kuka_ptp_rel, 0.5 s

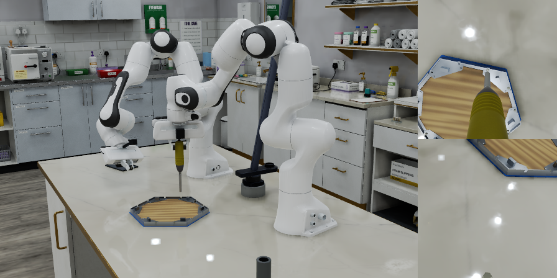R joints -70 23 49 148 33 52 17, 412 -359 87, -17 76 -63, 92 35 18, 2. L joints -32 7 94 136 -9 44 -38, 295 -78 226, 0 -2 -100, -96 30 0, 34. Camera 1062 1658 707, -45 -86 -23, -89 46 -2

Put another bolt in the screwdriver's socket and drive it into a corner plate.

R: PTP_REL {A1 5.42, A2 11.65, A3 3.33, A4 -2.75, A5 9.78, A6 2.73, A7 8.89}
R: GRIP(0.0)
L: GRIP(27.1)
